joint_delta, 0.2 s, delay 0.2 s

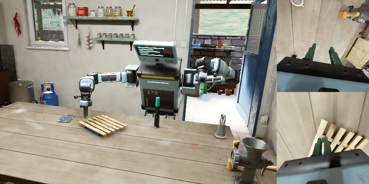R joints 113 71 -84 93 -94 87 105, 515 -475 94, 4 -2 -100, -99 -12 -4, 8. L joints 154 70 -90 122 -83 95 142, 457 330 328, 42 0 -91, 91 0 42, 44. Torso joints 352. Base. Camera 1877 245 691, -94 -22 -26, -24 97 3

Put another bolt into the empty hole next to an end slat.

R464424546425637465495492 L500500500500500500500500 B500500500
